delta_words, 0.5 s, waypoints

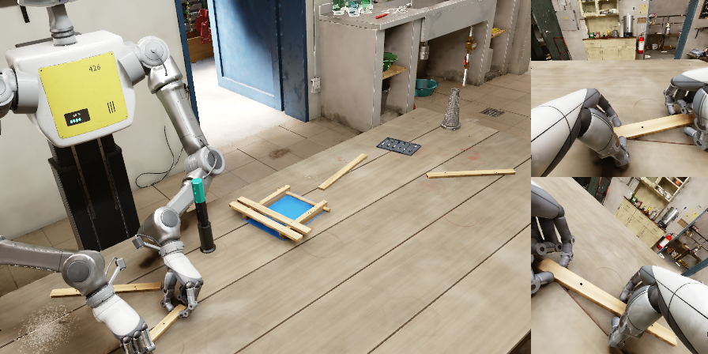R -358 872 746, 2 100 -2, 77 -3 -63, 20, tips 16 25 122, 17 76 124, 7 47 80, -11 44 71. L -286 867 848, -25 85 -47, -87 2 50, 10, tips 17 -31 122, 18 -66 123, 7 -48 68, -11 -46 60. Base. Camera 876, -4 50 87, 100 7 0

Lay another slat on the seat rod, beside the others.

R down 1 close 12t501508500i501491500m501500499r500500501 L right 0 tipaway 0 close 10t501487496i503512494r500500500 B500499500
